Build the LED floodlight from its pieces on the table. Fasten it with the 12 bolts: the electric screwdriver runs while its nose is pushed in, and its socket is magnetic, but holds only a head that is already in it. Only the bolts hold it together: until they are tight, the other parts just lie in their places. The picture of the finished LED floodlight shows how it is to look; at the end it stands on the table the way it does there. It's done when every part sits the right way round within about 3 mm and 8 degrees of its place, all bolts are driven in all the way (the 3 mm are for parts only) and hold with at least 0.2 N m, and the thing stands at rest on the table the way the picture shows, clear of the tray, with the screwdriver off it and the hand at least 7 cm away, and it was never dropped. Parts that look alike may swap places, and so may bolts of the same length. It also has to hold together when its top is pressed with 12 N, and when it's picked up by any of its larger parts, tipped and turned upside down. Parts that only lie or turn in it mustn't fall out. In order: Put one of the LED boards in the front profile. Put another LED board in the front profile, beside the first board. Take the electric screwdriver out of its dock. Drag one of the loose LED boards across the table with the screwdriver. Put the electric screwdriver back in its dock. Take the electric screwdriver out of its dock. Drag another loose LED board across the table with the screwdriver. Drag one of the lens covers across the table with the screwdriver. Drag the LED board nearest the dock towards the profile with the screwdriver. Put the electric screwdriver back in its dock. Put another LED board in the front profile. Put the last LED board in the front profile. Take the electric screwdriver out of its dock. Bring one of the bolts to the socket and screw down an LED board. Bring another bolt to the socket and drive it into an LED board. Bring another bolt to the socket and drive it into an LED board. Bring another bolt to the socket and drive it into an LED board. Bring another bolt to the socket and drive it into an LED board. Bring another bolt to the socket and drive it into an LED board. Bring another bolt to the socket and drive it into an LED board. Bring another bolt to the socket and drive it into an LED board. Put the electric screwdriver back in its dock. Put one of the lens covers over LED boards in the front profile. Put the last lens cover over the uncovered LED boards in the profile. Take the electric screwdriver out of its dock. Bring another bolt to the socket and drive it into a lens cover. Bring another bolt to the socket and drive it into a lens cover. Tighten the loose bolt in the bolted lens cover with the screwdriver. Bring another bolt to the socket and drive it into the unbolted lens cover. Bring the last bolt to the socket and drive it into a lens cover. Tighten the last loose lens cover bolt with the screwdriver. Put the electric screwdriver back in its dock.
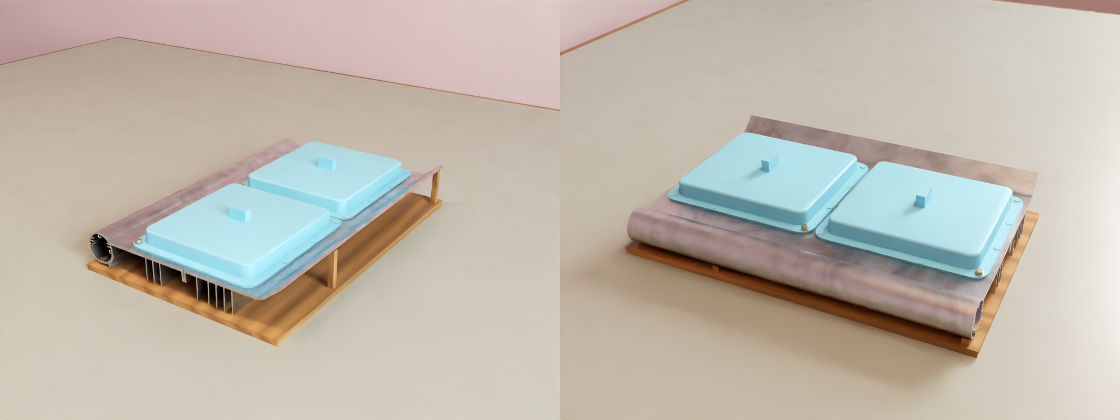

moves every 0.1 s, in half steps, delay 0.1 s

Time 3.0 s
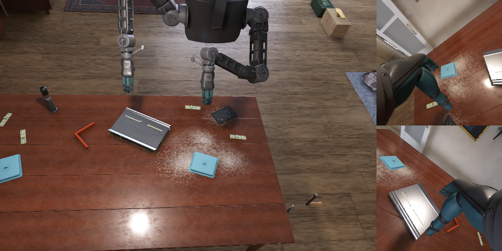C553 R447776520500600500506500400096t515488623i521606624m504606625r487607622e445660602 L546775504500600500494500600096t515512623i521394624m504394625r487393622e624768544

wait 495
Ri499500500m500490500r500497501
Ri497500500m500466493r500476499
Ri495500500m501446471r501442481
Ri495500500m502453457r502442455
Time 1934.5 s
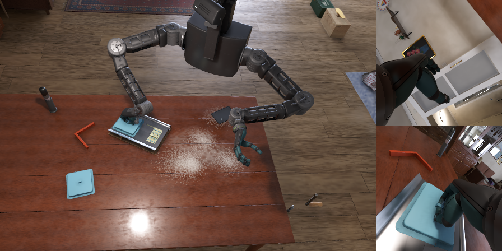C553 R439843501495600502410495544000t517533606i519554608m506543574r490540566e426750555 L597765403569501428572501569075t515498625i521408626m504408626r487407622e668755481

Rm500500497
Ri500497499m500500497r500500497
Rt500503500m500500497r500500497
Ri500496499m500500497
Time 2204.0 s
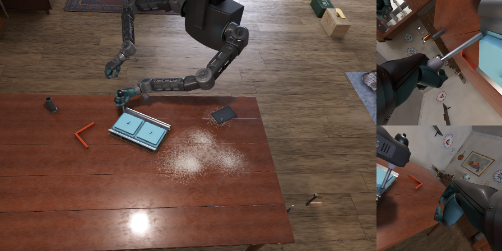C553 R406818568472591469440458432003t517534606i518560608m506543574r490540566e427763689 L425812507466507406594495465000t536439604i520466573m506467572r491470566e549774534

hold
L500502500m499490485
L500502500
hold
L500504500r499489488
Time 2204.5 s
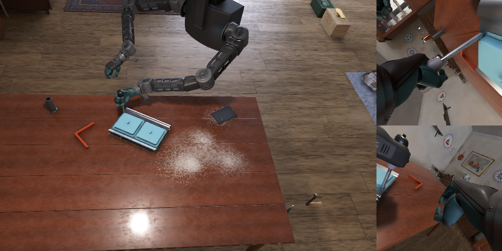C553 R406818568472591469440458432003t517534606i518560608m506543574r490540566e427763689 L425812507466507406594495465000t536439604i520466573m505467572r491470566e549775534

L500498500
Lm500490485
hold
hold
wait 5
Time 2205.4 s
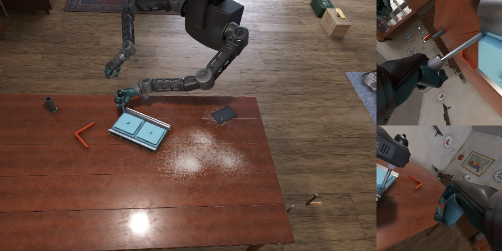C553 R406818568472591469440458432003t517534606i518560608m506543574r490540566e427763689 L425812507466507406594495465000t536439604i519466573m505467572r491470566e549775534

Lr498489489
hold
hold
hold
Lm501490485
Lr499489489
hold
hold
hold
Lm500490485r500489488
hold
hold
Li501490485
hold
hold
hold
hold
hold
hold
Lr499489489
Lm499490485
hold
hold
hold
Lm500490485
hold
hold
hold
hold
hold
Li502490484
hold
hold
hold
Lr498489488
hold
Lm501490485
hold
Lr499489488
hold
Lm500490485
hold
hold
hold
Lr500489489
hold
hold
hold
hold
hold
hold
hold
Lr499489488
hold
Lm499490485
hold
hold
hold
Lm500490485
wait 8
Lr498489489
hold
hold
hold
hold
Lr499489489
Lm501490485
hold
Lr500489488
hold
L500500500m500490485
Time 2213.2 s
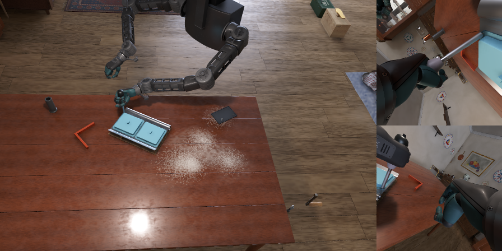C553 R406818568472591469440458432003t517534606i518560608m506543574r490540566e427763689 L425812507466507406594495465000t536439604i520466573m506467572r491470566e549775534

L500502500
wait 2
L503502501
L505504502
hold
L505504502
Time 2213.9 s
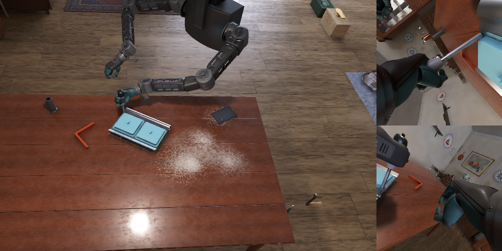C553 R406818568472591469440458432003t517534606i518560608m506543574r490540566e427763689 L425812507466507406594495465000t536439604i520466573m506467572r491470566e549775533

L502504504r499488489
L498504505
L496504505
L494504506
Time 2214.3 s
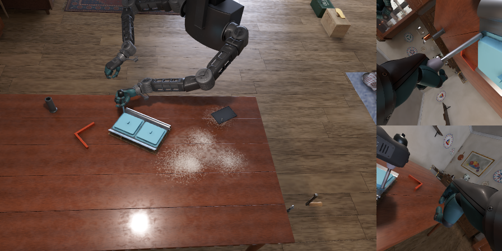C553 R406818568472591468440458432003t517534606i518560608m506543574r490540566e427763689 L425812507466507406594495466000t536439604i520466573m506467572r491470566e549775534

L495504503
L496502500m500490485
L499502498
L501502497
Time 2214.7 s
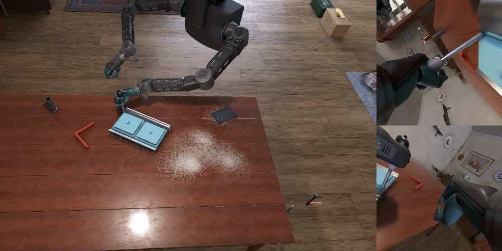C553 R406818568472591469440458432003t517534606i518560608m506543574r490540566e427763689 L424812507465507406594494465000t536439604i519466573m506467572r491470566e548775534

L504502495
L507502496
L509502500
L508502502r498489488
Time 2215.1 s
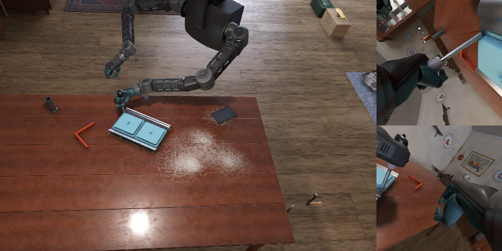C553 R406818568472591469440458432003t517534606i518560608m506543574r490540566e427763689 L425812506466508406594495465000t536439604i520466573m506467572r491470566e550775533

L506502506
L502502508m499490485
L498502508
L495502507
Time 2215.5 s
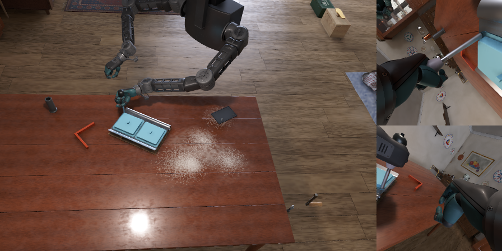C553 R406818568472591468440458432003t517534606i518560608m506543574r490540566e427763689 L426812507466507406594496466000t536439604i519466573m505467572r491470566e550775534

L493502504m500490485
L494502501r499488489
L496502497
L499502494r500489489
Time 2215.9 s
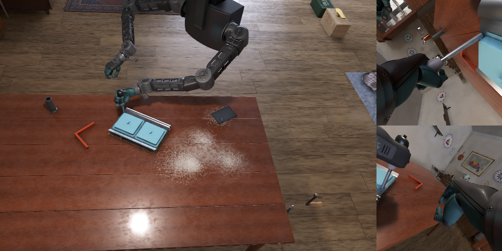C553 R406818568472591469440458432003t517534606i518560608m506543574r490540566e427763689 L425812507466507406594494465000t536439604i519466573m505467572r491470566e549775534

L502502495
L506502494i501490485
L508502498
L509502500
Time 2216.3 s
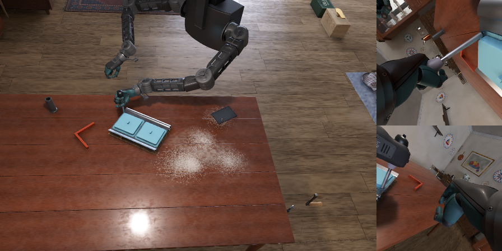C553 R406818568472591469440458432003t517534606i518560608m506543574r490540566e427763689 L425812506466508406594495465000t536439604i519466573m505467572r491470566e549775534

L505502502m501490485
L499502503t498497499
L497504504
hold
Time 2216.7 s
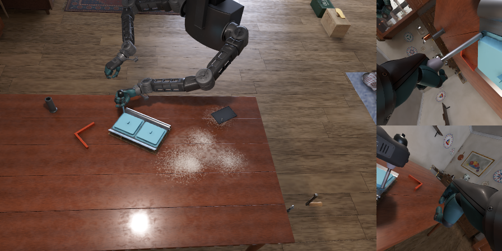C553 R406818568472591469440458432003t517534606i518560608m506543574r490540566e427763689 L425812507466507406594495466000t535439604i519466573m506467572r491470566e549775534

L499502503t499497498i502490484
Lr499489488
Lm500490485
hold
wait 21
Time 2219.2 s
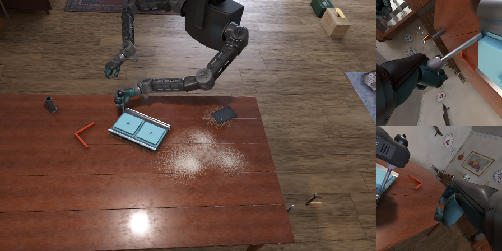C553 R406818568472591469440458432003t517534606i518560608m506543574r490540566e427763689 L425812507466507406594495465000t536439604i519466573m506467572r491470566e549775534

hold
hold
hold
hold
hold
hold
Li502491484
hold
hold
hold
hold
hold
hold
Lr499488489
hold
Lm499490485
hold
hold
Lm500490485
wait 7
Lm501490485
hold
hold
hold
hold
hold
L500504500r500489488
L502506499m500490485
L502508499
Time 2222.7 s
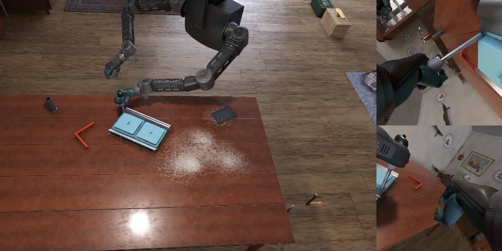C553 R406818568472591469440458432003t517534606i518560608m506543574r490540566e427763689 L425813507466507406594495465000t536439604i520466573m506467572r491470566e549775534

L503510501
hold
Lr499489488
hold
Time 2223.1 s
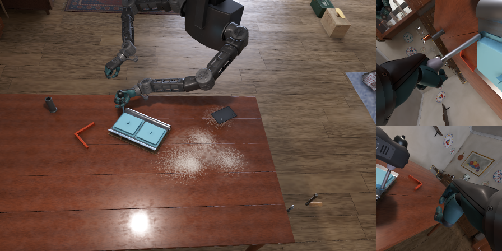C553 R406818568472591468440458432003t517534606i518560608m506543574r490540566e427763689 L425813507466508406594495465000t536439604i520466573m506467572r491470566e549776534

hold
hold
L500506500
hold
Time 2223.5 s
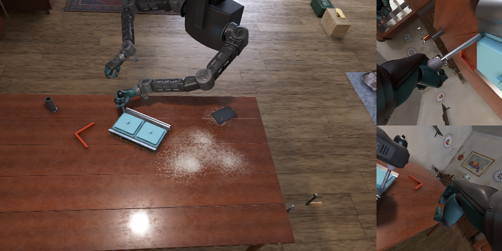C553 R406818568472591468440458432003t517534606i518560608m506543574r490540566e427763689 L425813506466508406594495465000t536439604i520466573m506467572r491470566e549776534

hold
L503506501
hold
hold
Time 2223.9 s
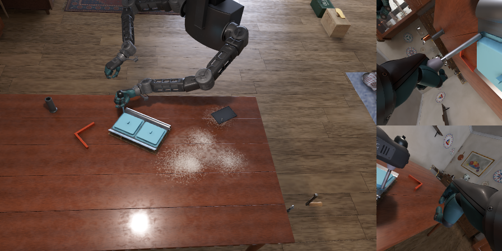C553 R406818568472591468440458432003t517534606i518560608m506543574r490540566e427763689 L425813506466508406594495465000t536439604i520466573m506467572r491470566e549776534

hold
L503502501
L501498502
L501496502
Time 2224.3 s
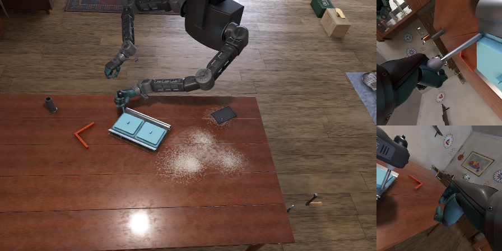C553 R406818568472591468440458432003t517534606i518560608m506543574r490540566e427763689 L425813506466508406594495465000t536439604i520466573m506467572r491470566e549776534

hold
hold
Lr499488489
L500500500
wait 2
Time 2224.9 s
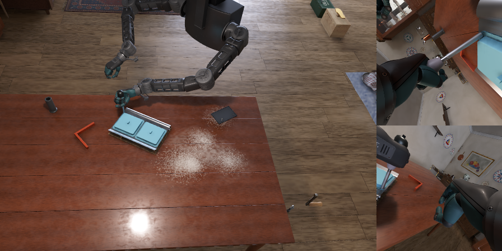C553 R406818568472591469440458432003t517534606i518560608m506543574r490540566e427763689 L425813507466507406594495465000t536439604i520466573m505467572r491470566e549776534

Lm499490485
hold
hold
Lm500490485
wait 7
Lr498489488
hold
hold
hold
Lm501490485
hold
Lr499489489
hold
Lm500490485
Lr500489488
hold
hold
hold
hold
hold
Li501490484
hold
hold
hold
Lr499488489
hold
hold
hold
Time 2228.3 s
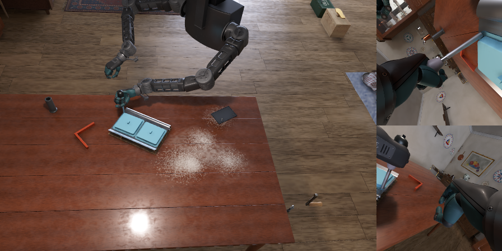C553 R406818568472591469440458432003t517534606i518560608m506543574r490540566e427763689 L425813507466507406594495465000t536439604i519466573m505467572r491470566e549776534

hold
hold
hold
hold
Li502490484
Lm499490485
hold
hold
Lm500490485
hold
hold
Lr498489488
hold
hold
hold
hold
Lr499489488
hold
hold
hold
Lm501490485r500489489
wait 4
L500498500m500490485
L500488500
L502476499501498502500
L505456493506496506500e507478483
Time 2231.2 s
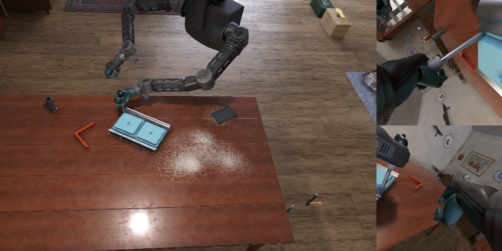C553 R406818568472591469440458432003t517534606i518560608m506543574r490540566e427764689 L425811507466507406594495466000t536439604i519466573m506467572r491470566e550775533

R503500496499500498500 L513450486514492509500
R515506490498504492500 L533456473520488512500
R533514482497510486500 L556474465525486516500
R556520470497516477500 L577494458526484518500
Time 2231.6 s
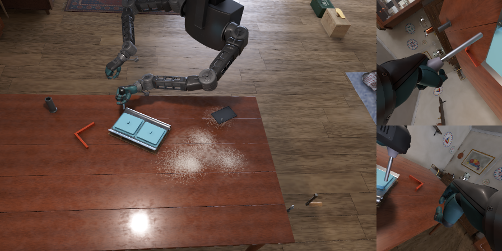C553 R410819566476592468435460435003t517534606i518560608m506543574r490540566e427765686 L432803502472516405596508473000t536439604i519466573m506467572r491470566e556773527

R574524460495520471500 L587506455526482518500r499489489e572512465
R582526458495522469500 L588512457526482518500
R587530460497522470500e510534435 L587514460526484518500m499490485
R592528464500524470500 L591520462526484518500
